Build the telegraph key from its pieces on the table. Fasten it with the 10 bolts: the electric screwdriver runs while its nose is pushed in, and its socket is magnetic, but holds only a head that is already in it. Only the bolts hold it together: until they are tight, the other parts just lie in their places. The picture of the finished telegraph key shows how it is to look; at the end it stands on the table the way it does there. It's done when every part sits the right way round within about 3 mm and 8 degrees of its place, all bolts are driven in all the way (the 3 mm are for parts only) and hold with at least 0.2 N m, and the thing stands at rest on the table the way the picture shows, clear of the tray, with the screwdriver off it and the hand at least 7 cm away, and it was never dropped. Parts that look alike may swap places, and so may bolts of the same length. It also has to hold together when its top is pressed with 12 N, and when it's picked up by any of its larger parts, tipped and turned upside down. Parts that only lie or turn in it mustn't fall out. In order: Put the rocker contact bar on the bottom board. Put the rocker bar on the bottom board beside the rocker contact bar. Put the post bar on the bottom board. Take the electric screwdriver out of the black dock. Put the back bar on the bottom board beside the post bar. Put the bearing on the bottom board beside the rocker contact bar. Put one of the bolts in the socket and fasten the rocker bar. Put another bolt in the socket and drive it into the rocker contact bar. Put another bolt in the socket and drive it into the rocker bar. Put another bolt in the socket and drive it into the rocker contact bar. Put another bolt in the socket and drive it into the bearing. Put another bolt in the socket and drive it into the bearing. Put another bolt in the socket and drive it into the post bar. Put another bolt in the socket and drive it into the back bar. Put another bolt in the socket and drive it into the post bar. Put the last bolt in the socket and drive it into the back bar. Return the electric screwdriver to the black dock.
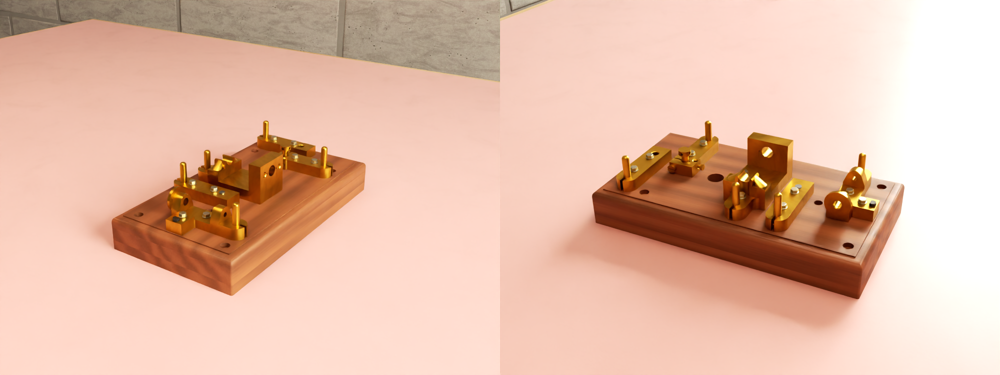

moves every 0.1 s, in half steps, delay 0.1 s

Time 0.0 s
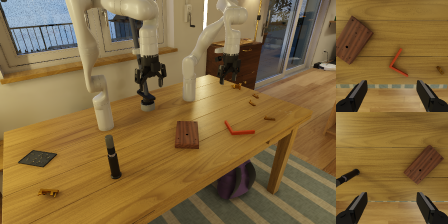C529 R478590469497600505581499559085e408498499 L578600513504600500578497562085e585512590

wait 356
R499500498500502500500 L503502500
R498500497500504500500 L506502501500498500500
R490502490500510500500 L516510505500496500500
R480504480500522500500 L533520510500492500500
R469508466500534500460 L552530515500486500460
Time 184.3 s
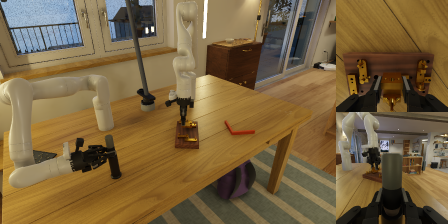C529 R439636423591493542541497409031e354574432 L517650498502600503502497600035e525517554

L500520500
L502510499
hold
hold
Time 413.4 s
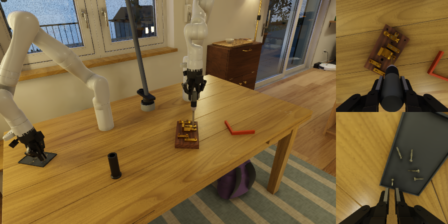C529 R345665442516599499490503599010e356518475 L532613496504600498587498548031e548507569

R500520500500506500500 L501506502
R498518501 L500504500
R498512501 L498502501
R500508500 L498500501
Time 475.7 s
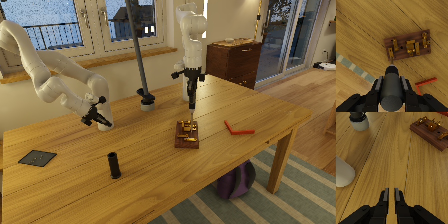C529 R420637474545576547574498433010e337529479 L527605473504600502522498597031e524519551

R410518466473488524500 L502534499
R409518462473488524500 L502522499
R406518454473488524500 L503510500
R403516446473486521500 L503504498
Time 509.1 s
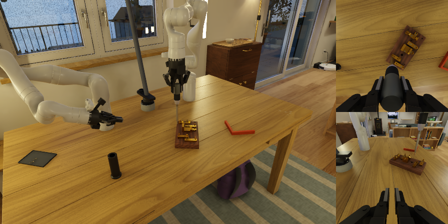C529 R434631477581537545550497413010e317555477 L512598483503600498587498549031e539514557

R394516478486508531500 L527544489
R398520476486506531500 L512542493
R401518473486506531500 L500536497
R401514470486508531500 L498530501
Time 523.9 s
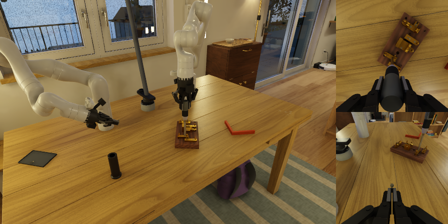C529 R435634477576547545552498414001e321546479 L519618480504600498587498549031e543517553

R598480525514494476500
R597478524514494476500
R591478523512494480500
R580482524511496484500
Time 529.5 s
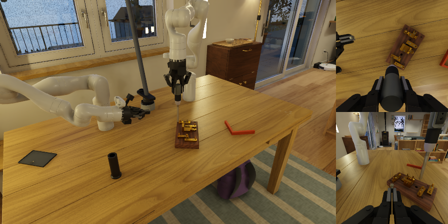C529 R471627489580521556557497418001e335575444 L509596484503600498590498543031e538514557

L420438534500512500500
L421444531500512500500
L426450525500512500500
L432460517502510499500
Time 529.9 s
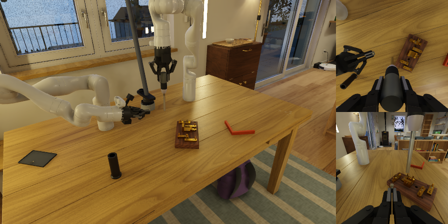C529 R471627489580521556557497418001e335575444 L492584491503600497594498535031e531512560

L441476503502506499500
L449490489500504500500
L461498482
L471502482
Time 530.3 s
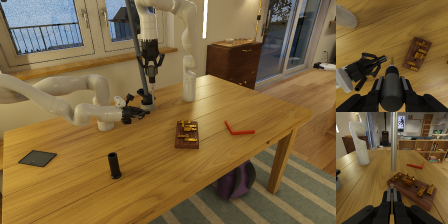C529 R471627489580521556557497418001e335575444 L479577493504600498595497530031e522516556

L481502489
hold
hold
L499498498
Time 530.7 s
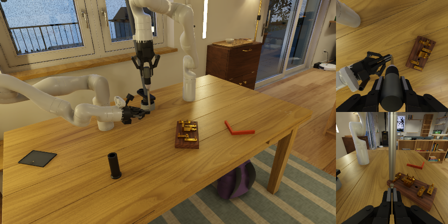C529 R471627489580521556557497418001e335575444 L474578490503600498595498530031e518519552

hold
hold
hold
hold
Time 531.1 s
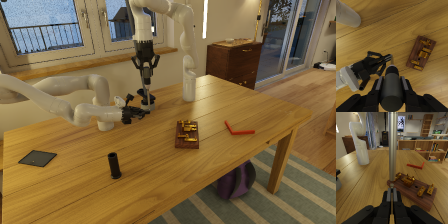C529 R471627489580521556557497418001e335576444 L474578490503600498595498530031e518519552

hold
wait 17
L500504503
L500510503
L498512501
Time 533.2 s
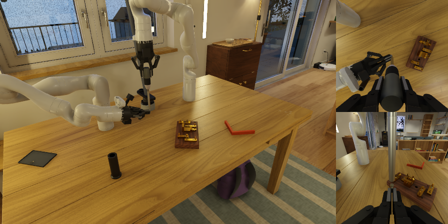C529 R471627489580521556557497418001e335576444 L474579490503600498595498530031e518519552

L500508500
L500506500
L500504500
hold
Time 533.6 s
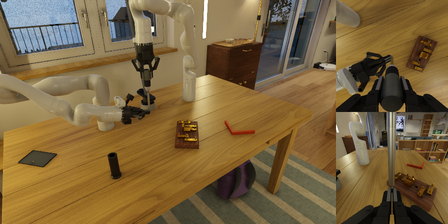C529 R471627489580521556557497418001e335576444 L474581490503600497595498530031e519519553

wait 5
L499500498
L502498496
hold
L502500503
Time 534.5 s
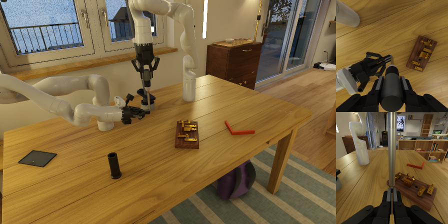C529 R471627489580521556557497418001e335575444 L474581490503600498595497530031e518519552

L498500504
L496500501
hold
L499502498
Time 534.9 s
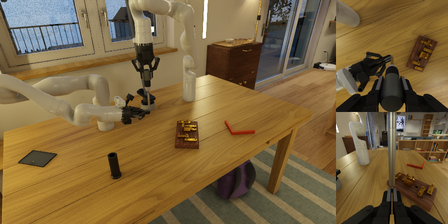C529 R471627489580521556557497418001e335575444 L474581490504600497595497530031e518519553

L500502500500486503500e493494511
L500502497500464503500
L497500500500446500500e483494513
L497500500500436500500e471494518
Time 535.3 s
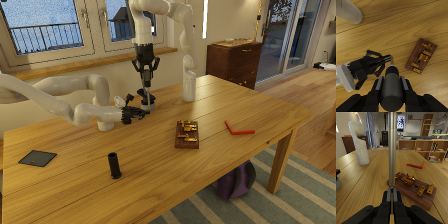C529 R471627489581521555557497418001e335575444 L474581490503600498591498542031e517518554

L499500498498434501500e466492524
L499498498498434501500e463494524
L499498498497432500500e460496523
L500498500497432500500e460498523
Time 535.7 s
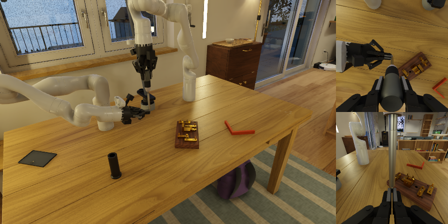C529 R471627489580521556557497418002e335575444 L473582490504600501561497579031e509518557

L500498500498434501500e464500518
L500498500500440500500
L499498498499450498500
L500500500499476498500
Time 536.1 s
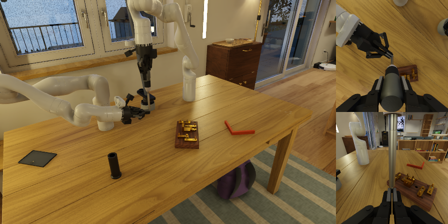C529 R471627489580521556557497418001e335575444 L473581491503600502516497599031e502518560

L502500499498504501500
L503500500498516501500
L500500500500518500500
L500500500500518500500
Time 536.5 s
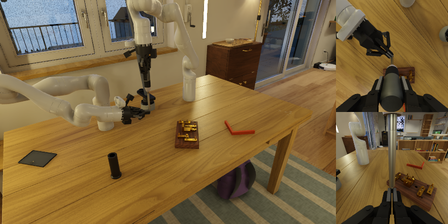C529 R471627489581521556557497418002e335576444 L473582491503600502511498599031e502518561

L499502498500516500500
L499502498500510500500
hold
hold
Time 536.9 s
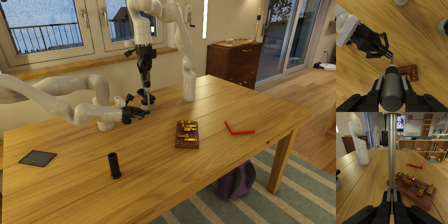C529 R471627489580521556557497418001e335575444 L473582491504600502522497598031e503518560

L500500500
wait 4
R500498500500500500514
R500498500500500500504
hold
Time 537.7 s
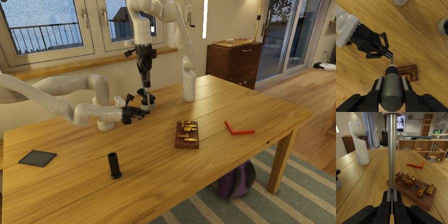C529 R471627489580521556557497418004e335575444 L473582491504600502522497598031e503518560

R498502497 L501496502
R492502493 L504494502
R483500491 L514496502
R473498485 L527500499
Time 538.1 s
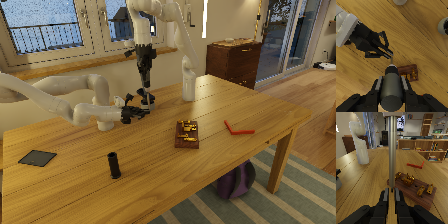C529 R470627489580521556557497418010e334575444 L473582491504600502522498598031e503518561

R460498481498500504500 L545510493
R448500475496500508500 L562520485
R431504470491500512500 L577526476
R417510465488500517500 L585530469
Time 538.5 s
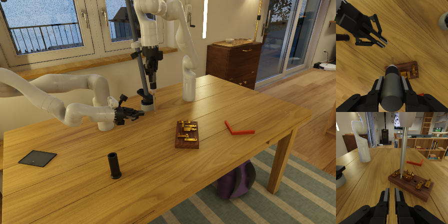C529 R462626485580524555557497418010e328570452 L482584489504600502522498598031e507515562

R405514470486502521500 L586534464
R399516474486500524500 L587536463e528506481
R396514474484500525500 L590536466
R395514470484500525500 L591538470
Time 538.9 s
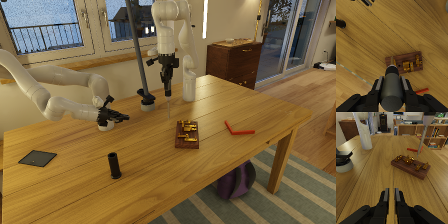C529 R442629479576540551556497417010e323554469 L500592482504600502522497598031e515516558

R395518465484500525500 L584540471
R395520465484500525500 L569542472
R393516467484500525500e517444558 L548542478
R394512468485500527500 L532540485
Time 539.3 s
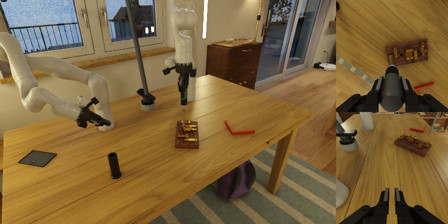C529 R420633472568559544556497417010e322541485 L518601475503600502522497598031e522518553

R394514468485500527500 L515538493
R395518470484500525500 L505538496
R397518471484500525500 L499530498
R396518474484500528500 L500520500
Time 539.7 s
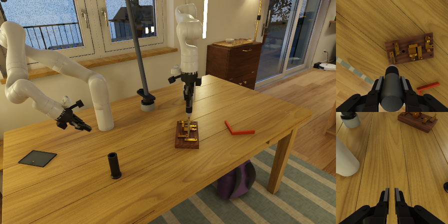C529 R397637466557574536555498417010e325532496 L522610473504600502522497598031e523520550

R396518474484502528500 L501512502
R395516470485502527500 L502506499
R394514468485500527500
R393514467484502525500
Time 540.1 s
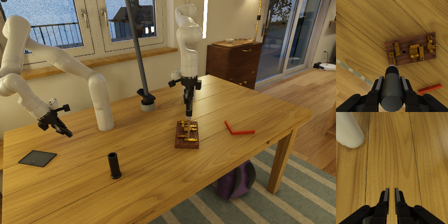C529 R375641460542587526555499416010e328526503 L522613473504600502522498598031e523520550

R394514468484502525500
R394514471485502527500
R394514471484500528500
R398514470484500528500e504494515
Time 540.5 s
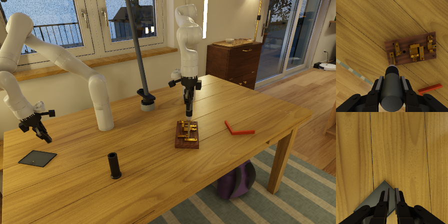C529 R353644453526595515554499416010e330524507 L523613473504600502522498598031e523520550

R409516474484502528500
R426524479482502526500
R446534486482500529500
R468540492482500529500
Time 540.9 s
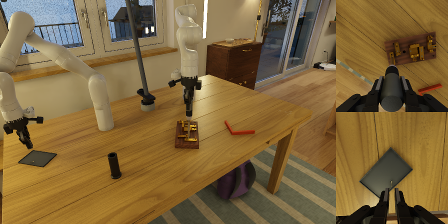C529 R333649448507600504553500415010e331523510 L523613473504600502522498598031e523520550

R489536493483500523500
R498532497485500519500
R505530496488498517500e549474452
R506524498490498513500 L500498500
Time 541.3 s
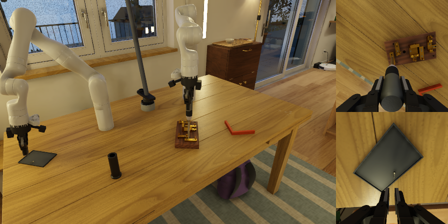C529 R328657447490599493553499415010e337519505 L522613473504600502522498598031e523520550

R504516499493500511500
R501514502495500509500
R504514499493500508500
R504512502
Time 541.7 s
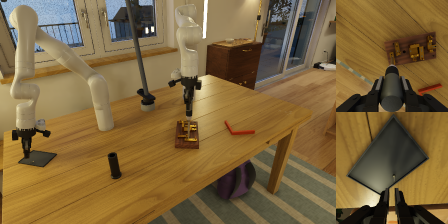C529 R328662446481597487553499415010e344516496 L522613473504600502522498598031e523520550

R504506499497500502500
R502504499
hold
hold
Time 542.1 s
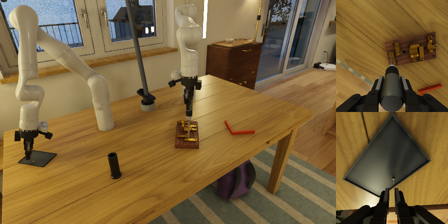C529 R328664446479597485553498415010e346516493 L522613473504600502522498598031e523520550

hold
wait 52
R500504500 L500500500
R499510498 L499502498
R499518498 L500504497
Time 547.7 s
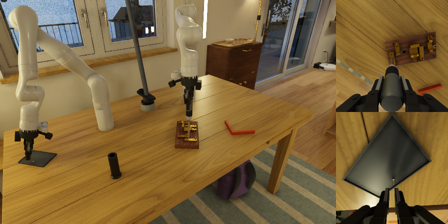C529 R328665446479597485553498415010e346516493 L522613473504600502522498598031e523520550

R499520498 L500504497
R502518499 L500502500
R502514499 L498502501
R500512500 L498504501
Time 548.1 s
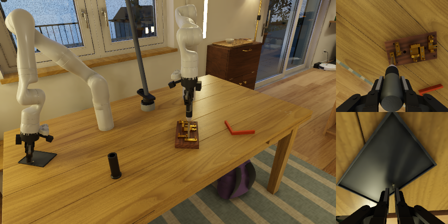C529 R328668446479597485553498415010e343519490 L522614473504600502522497598031e523521549

L500500500
R498508501
hold
hold
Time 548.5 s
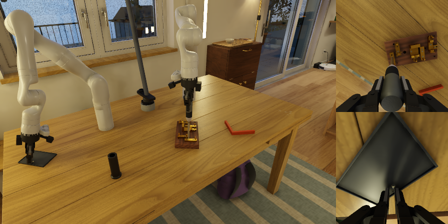C529 R328669446479597485553498415010e342520489 L522615473504600502522498598031e523521549

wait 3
R498506501500500500495 L500500500
R498506501500500500495 L500502500e491500502
R498506501501500502495 L500504500
L500506500
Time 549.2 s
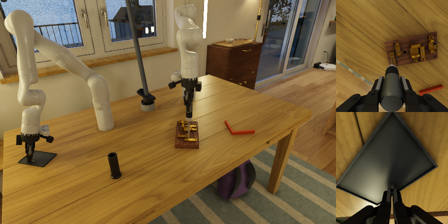C529 R328669446479596484553498415002e342520490 L522615473504600502522498598031e522521549

L501506502
L498504507
L498502504
L501502494
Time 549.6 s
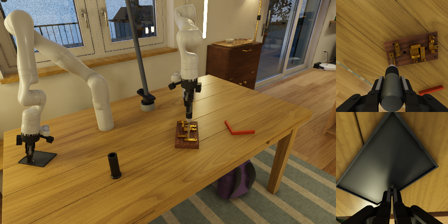C529 R328669446478596485553499415002e342520489 L522616473504600501522498598031e522520549

L504500492
L505500504
L501500507
L494500499
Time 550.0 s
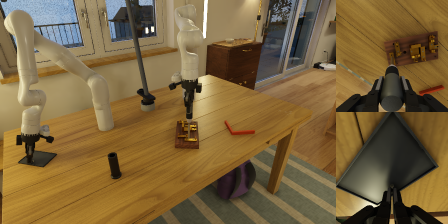C529 R328669446478596485553499415002e342520489 L523617473503600501522498598031e522521549

L495502494
L504502499
L506502505
R500506500 L497502502
